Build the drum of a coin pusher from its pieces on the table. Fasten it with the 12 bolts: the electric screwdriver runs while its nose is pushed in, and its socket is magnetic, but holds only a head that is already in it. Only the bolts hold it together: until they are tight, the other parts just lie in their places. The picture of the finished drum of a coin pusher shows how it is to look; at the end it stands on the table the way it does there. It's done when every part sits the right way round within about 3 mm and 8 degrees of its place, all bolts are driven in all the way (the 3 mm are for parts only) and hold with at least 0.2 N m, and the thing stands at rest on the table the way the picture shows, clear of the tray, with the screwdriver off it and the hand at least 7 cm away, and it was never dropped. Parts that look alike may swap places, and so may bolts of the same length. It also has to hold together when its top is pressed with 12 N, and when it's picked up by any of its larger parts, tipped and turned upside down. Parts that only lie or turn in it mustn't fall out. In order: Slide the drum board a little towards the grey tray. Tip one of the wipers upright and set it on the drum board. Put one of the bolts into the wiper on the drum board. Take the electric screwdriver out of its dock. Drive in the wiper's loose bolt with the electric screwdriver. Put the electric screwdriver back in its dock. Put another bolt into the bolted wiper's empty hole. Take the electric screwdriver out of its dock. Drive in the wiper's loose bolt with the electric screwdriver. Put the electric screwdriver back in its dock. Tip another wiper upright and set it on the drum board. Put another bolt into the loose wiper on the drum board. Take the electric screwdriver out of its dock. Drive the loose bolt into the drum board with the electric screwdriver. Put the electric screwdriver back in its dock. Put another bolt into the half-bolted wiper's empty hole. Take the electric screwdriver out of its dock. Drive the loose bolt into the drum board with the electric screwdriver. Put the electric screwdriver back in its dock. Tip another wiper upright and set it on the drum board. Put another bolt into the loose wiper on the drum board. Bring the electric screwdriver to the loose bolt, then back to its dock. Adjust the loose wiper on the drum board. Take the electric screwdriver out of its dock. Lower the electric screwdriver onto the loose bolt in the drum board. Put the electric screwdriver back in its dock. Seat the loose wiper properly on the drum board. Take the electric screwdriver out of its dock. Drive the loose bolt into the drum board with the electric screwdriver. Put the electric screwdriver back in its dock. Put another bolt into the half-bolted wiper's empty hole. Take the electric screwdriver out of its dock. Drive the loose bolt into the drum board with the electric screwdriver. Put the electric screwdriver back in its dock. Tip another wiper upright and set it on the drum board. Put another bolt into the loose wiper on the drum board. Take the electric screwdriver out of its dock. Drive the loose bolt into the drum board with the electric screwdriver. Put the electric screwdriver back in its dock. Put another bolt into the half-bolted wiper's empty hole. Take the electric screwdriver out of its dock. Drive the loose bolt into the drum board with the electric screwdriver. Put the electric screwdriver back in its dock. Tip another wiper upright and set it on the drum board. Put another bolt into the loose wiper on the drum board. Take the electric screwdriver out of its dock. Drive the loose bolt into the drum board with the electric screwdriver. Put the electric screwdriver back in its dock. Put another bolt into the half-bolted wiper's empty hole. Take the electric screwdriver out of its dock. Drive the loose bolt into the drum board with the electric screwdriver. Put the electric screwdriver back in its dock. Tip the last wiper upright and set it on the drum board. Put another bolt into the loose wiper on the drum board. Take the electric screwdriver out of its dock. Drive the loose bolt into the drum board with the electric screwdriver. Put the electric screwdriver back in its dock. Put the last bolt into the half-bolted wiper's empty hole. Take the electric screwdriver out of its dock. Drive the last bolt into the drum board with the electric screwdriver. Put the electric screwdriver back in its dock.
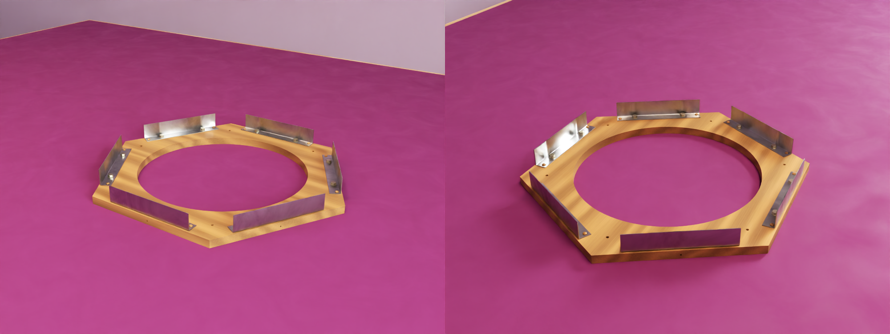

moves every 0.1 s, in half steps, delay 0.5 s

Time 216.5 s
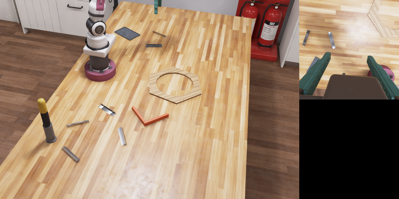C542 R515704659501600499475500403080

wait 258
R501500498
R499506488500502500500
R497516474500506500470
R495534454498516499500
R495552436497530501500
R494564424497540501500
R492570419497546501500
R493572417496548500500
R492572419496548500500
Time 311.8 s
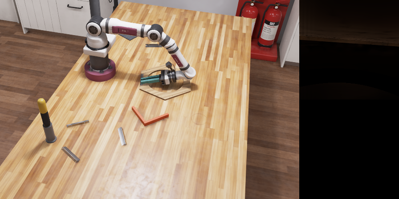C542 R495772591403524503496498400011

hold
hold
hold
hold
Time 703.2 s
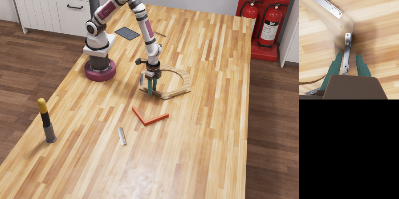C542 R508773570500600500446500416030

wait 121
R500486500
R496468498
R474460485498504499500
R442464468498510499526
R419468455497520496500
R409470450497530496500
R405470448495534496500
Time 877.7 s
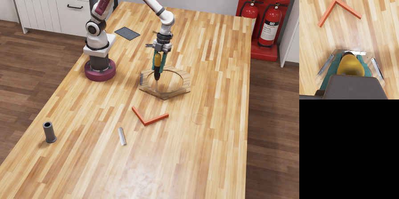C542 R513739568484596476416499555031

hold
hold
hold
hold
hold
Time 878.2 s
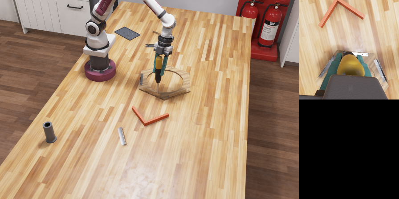C542 R514741567484596476416500555031

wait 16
R501498503497500501500
hold
hold
hold
hold
hold
hold
hold
hold
hold
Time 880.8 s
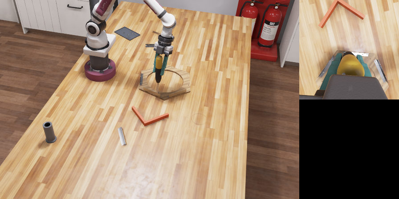C542 R514741567484595475416500555031

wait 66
R500502500
R500506500
R500506500
hold
hold
hold
hold
hold
hold
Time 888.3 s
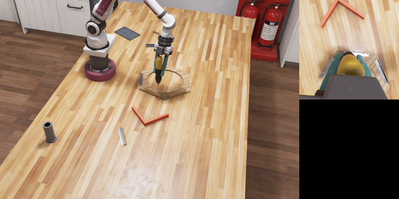C542 R514742567484595474416501554031

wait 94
R500500500
hold
hold
R500500500
hold
hold
hold
hold
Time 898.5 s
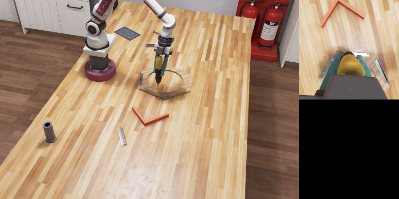C542 R514742567484595474416500554031

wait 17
R500500500
R501500498
hold
hold
hold
hold
hold
hold
hold
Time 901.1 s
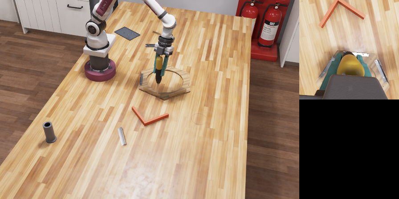C542 R514742567483595475416500555031

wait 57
R499500502
R496500503
hold
hold
hold
hold
hold
hold
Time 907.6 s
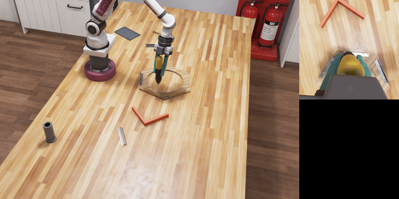C542 R514742567484595474416501554031

hold
hold
hold
hold
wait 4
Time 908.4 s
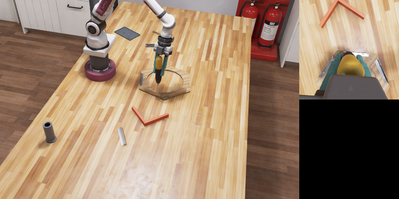C542 R514742567484595474416501554031

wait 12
R499500502
hold
hold
R500498500
hold
hold
hold
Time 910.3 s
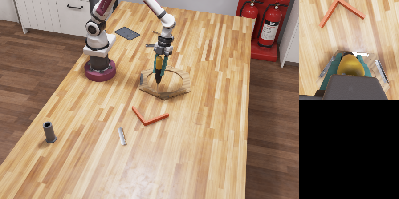C542 R514742567484595474416500555031

hold
hold
hold
hold
hold
hold
hold
hold
hold
hold
hold
hold
hold
hold
hold
hold
hold
hold
hold
hold
hold
hold
hold
hold
hold
hold
hold
hold
hold
hold
hold
hold
hold
hold
hold
hold
hold
hold
hold
hold
hold
hold
hold
hold
hold
hold
hold
hold
hold
hold
hold
hold
hold
hold
hold
hold
hold
hold
hold
hold
hold
R500500500
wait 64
R500502500
R500504500
R500506500
R500508500
R500508500
hold
hold
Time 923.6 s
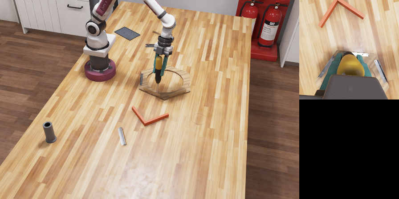C542 R514742567483595475416500554031

R500506500
hold
hold
hold
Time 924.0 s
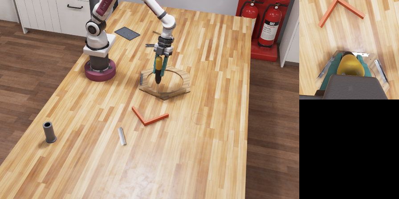C542 R514743567483595475416500555031

hold
hold
hold
R500506500
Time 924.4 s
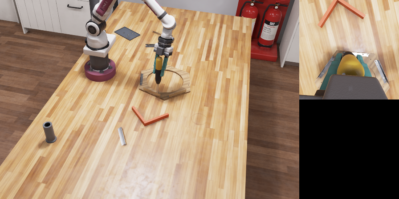C542 R514743567483595474416500555031

hold
hold
R500506500
hold
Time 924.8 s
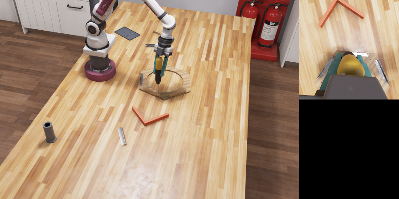C542 R514743567483595474416500555031

hold
hold
R500506500
hold
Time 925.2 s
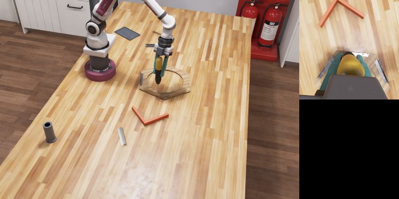C542 R514743567483595474416500555031

hold
R500506500
hold
hold
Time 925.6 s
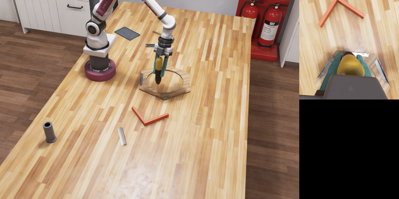C542 R514743567483595474416500555031

hold
R500506500
hold
hold
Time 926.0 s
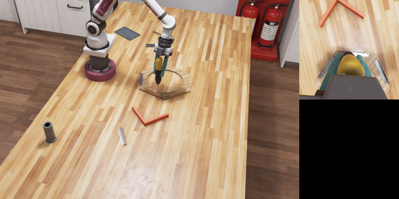C542 R514743567483595474416500555031

hold
hold
hold
hold
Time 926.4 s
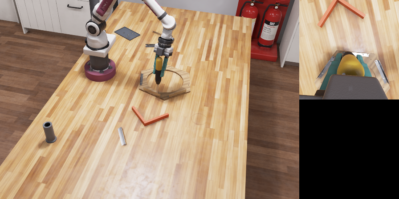C542 R514744567483595474416500555031

hold
hold
hold
hold
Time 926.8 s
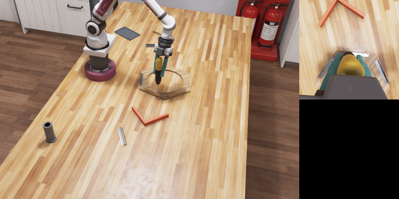C542 R514744567483595474416500554031

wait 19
R501506498502500501500
R504506497503500504500
R506506496504500506500
R509506495505500509500
R512508494506500510500
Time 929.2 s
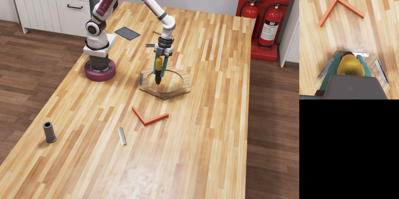C542 R514744567483595474416500555031

R512508494506500512500
R512508494506500512500
R512508494506500512500
R512508493507500512500
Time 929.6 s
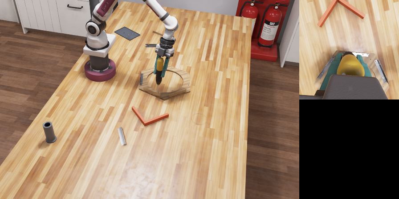C542 R515744566479595477416495555031

R510508494506498512500
R509508495506498510500
R509508495505500509500
R509508495505500509500
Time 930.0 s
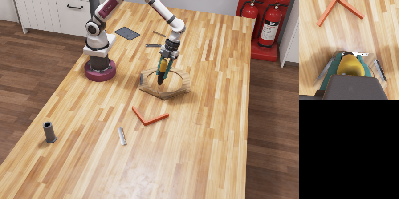C542 R518744565471594481417485555031

R507508494505500509500
R506510496505500509500
R506510496503500508500
R506508496503500508500
